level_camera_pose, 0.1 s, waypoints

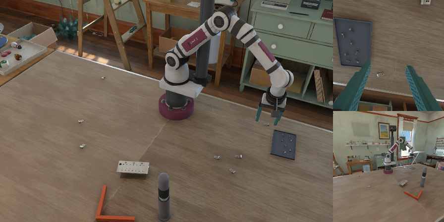R 393 823 862, 5 98 20, -95 -2 32, 60. Camera 1718, -1 67 75, 100 1 0
R598706465505598520405498532060

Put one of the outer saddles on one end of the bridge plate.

R607715481512592537403503525060
